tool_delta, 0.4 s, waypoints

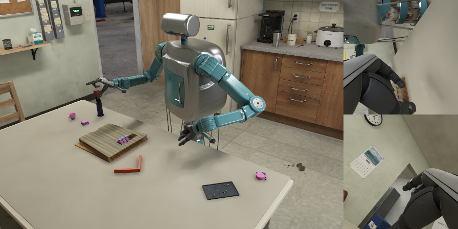R -514 643 1739, -76 48 -44, -42 -88 -24, 73, tips 15 -13 122, 15 105 124, 6 44 74. L 25 793 1342, -71 71 -4, 5 0 -100, 20, tips 15 -22 125, 15 -71 126, 6 -43 74. Base. Camera 899, -1 43 90, 100 3 0

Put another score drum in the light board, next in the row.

R500500499500500500499t500500500i500500501m500500500 L499499501500500499499t500500500i500500500m500500500 B465580607
